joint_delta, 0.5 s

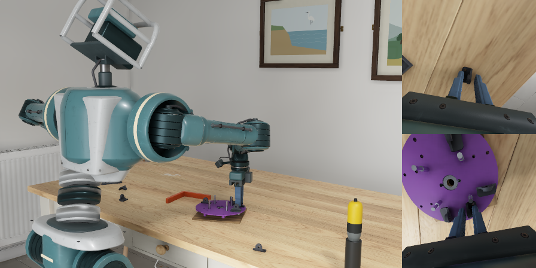R joints 82 14 -100 65 -92 75 -63, 548 -72 48, 0 0 -100, 91 40 0, 15. L joints 74 86 -102 75 97 -62 94, 344 613 20, 0 0 -100, -96 -28 0, 24. Torso joints 365. Base. Camera -771 -1121 543, 72 68 -14, 68 -73 0

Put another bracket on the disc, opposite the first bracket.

L498499500500500502500478 B500500500
